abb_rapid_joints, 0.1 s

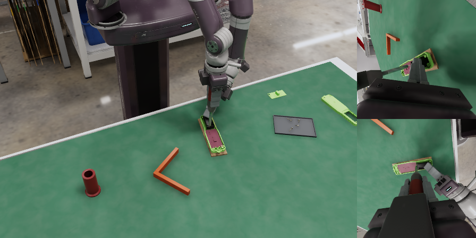R joints -31 37 27 84 1 32 132, 428 32 923, -1 1 -100, -97 23 2, 32. L joints 1 30 87 65 121 50 -92, 379 49 806, 39 -65 -65, -33 56 -76, 0. Torso joints 767. Base. Camera 1166 -463 1682, -64 32 -69, 44 90 1
T_ROB_R: MoveAbsJ [-30.6,37.0,26.6,83.9,1.3,32.3,132.3], vmax, fine, tool0;
T_ROB_R: g_MoveTo 32.3;
T_ROB_L: MoveAbsJ [1.2,30.3,86.8,64.8,121.0,50.1,-92.2], vmax, fine, tool0;
T_ROB_L: g_MoveTo 0.0;
Set_torso [767.1];
Set_base [0.0,0.0,0.0];

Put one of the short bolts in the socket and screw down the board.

T_ROB_R: MoveAbsJ [-30.7,37.8,26.5,83.3,1.3,32.3,132.4], vmax, fine, tool0;
T_ROB_R: g_MoveTo 22.3;
T_ROB_L: MoveAbsJ [0.8,30.9,86.7,64.4,121.3,49.7,-92.0], vmax, fine, tool0;
Set_base [0.0,-0.1,0.0];
